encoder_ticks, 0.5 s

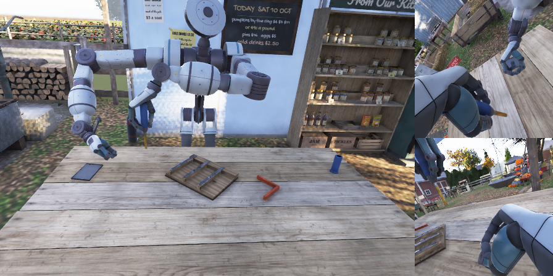R joints -13 90 -10 98 16 36 103, 516 -468 92, 5 79 -61, 99 5 15, 0, tips 24 50 133, 28 66 135, 9 55 83. L joints 107 6 -83 97 69 -69 11, 608 -299 310, 16 14 -98, -22 97 11, 21, tips 21 -31 153, 34 -74 154, 8 -72 154. Torso joints 487. Base. Camera 1658 -118 750, -90 10 -43, 9 100 5
1899,3066,1936,3164,2235,2454,3216,0,24,50,133,28,66,135,9,55,83,3261,2114,1104,3150,2834,1265,2173,21,21,-31,153,34,-74,154,8,-72,154,487,0,0,2048

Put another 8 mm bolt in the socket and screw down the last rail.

2129,2939,1795,3197,2149,2394,3489,0,25,52,132,28,64,134,8,55,83,3259,2114,1103,3150,2834,1266,2174,6,23,-57,145,31,-61,149,8,-62,150,488,0,0,2048
